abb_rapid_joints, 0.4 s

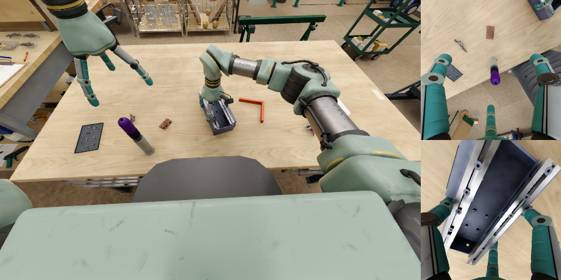R joints 79 14 -87 79 -134 107 105, 543 -32 49, -1 1 -100, -28 96 1, 106, tips 0 -74 146, 44 33 150, -43 33 150. L joints 116 47 -93 110 -110 123 -69, 432 234 304, 0 0 -100, 0 -100 0, 142, tips 0 82 147, 71 -41 147, -71 -41 147. Torso joints 305. Base. Camera 92 -1 562, 49 -3 -87, -5 -100 0
T_ROB_R: MoveAbsJ [78.8,13.8,-86.7,78.9,-134.3,106.5,104.6], vmax, fine, tool0;
T_ROB_R: g_MoveTo 106.0;
T_ROB_R: Set_thumb [0.0,-74.2,146.2];
T_ROB_R: Set_index [43.6,32.8,150.3];
T_ROB_R: Set_middle [-43.4,32.6,150.0];
T_ROB_L: MoveAbsJ [116.5,47.4,-93.1,110.1,-110.2,123.0,-68.7], vmax, fine, tool0;
T_ROB_L: g_MoveTo 142.1;
T_ROB_L: Set_thumb [0.0,82.0,146.6];
T_ROB_L: Set_index [71.1,-41.0,146.5];
T_ROB_L: Set_middle [-71.1,-41.0,146.5];
Set_torso [305.0];
Set_base [0.0,0.0,0.0];

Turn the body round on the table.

T_ROB_R: MoveAbsJ [82.2,14.2,-85.5,81.1,-134.1,110.9,103.3], vmax, fine, tool0;
T_ROB_R: g_MoveTo 90.6;
T_ROB_R: Set_thumb [0.0,-37.2,149.2];
T_ROB_R: Set_index [43.5,3.7,147.3];
T_ROB_R: Set_middle [-43.3,3.5,147.3];
T_ROB_L: MoveAbsJ [116.5,47.6,-93.0,110.3,-110.2,123.0,-68.5], vmax, fine, tool0;
